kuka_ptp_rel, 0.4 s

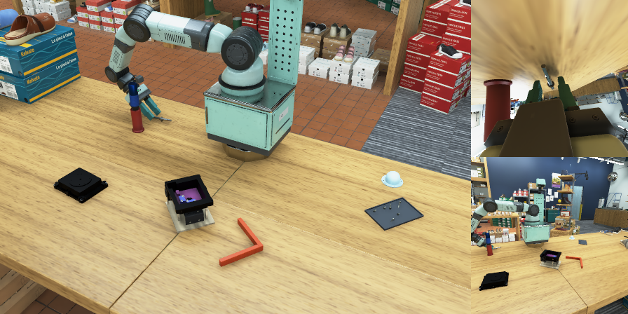R joints 78 78 -20 73 18 81 -13, 1 -432 25, 0 73 -68, -100 0 0, 34. Camera 1320 670 973, -72 -40 -57, -48 88 0

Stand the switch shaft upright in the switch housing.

PTP_REL {A1 0.15, A2 0.97, A3 0.12, A4 -1.02, A5 0.12, A6 0.01, A7 0.15}
GRIP(13.2)
